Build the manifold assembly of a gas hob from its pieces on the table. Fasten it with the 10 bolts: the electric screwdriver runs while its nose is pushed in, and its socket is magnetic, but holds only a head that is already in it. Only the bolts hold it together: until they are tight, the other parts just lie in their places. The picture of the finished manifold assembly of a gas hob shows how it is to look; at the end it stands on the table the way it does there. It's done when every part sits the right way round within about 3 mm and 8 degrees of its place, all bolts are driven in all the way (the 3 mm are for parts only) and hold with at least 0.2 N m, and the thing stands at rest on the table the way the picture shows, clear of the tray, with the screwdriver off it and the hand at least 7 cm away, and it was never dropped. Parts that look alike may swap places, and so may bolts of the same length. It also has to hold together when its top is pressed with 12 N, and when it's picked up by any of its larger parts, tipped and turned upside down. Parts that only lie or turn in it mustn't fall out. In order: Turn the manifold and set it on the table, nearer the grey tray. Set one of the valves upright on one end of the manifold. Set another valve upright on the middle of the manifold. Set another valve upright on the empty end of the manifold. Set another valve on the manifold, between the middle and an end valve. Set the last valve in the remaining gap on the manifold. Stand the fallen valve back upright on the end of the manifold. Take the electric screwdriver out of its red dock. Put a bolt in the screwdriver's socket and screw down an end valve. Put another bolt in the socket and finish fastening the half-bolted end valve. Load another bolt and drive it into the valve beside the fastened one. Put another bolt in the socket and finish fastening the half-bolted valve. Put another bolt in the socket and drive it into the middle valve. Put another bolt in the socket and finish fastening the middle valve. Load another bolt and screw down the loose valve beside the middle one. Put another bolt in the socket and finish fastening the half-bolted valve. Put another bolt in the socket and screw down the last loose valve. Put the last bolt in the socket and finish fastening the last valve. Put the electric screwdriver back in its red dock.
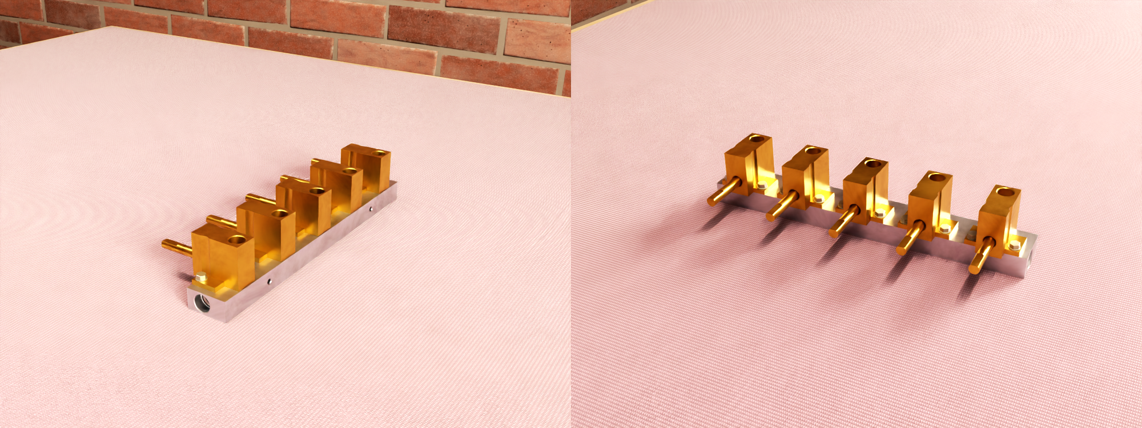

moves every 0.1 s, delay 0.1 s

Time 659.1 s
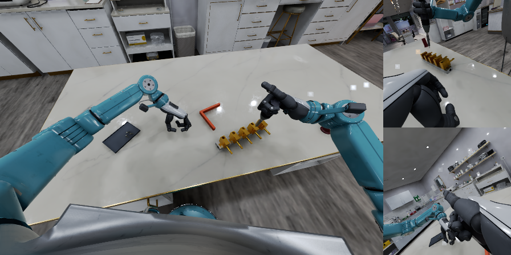C555 R545570314410520462459483590000t564596579i522532565m505529564e613585243 L485617328500591459400497495008t518470606i518436608m506457574e412576298

hold
hold
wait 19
R500500500
R500504500
R500509500 L500499501
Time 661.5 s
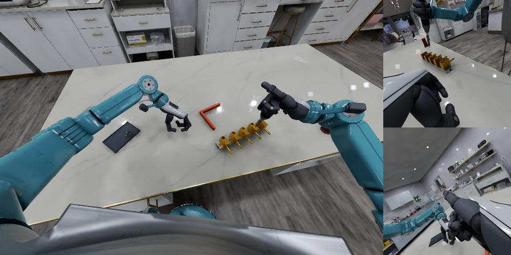C555 R545570314410520462459483590000t564596579i522532565m505529564e613585243 L485617328500591459400497495008t518470606i518436608m506457574e412576298

R500516501
R499521502 L500498502
R499522503 L499499502
R499519503 L499499502
R500513502
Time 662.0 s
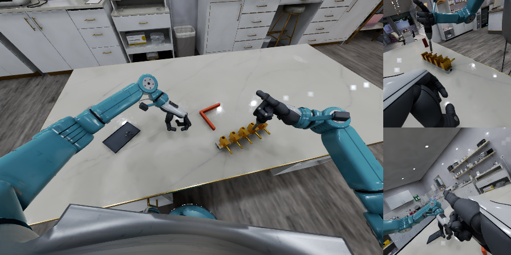C555 R545580315410520462459483590000t564596579i522532565m505529564e609589242 L485617329500591459400497495008t518470606i518436608m506457574e412576299

R501508501
hold
hold
hold
hold
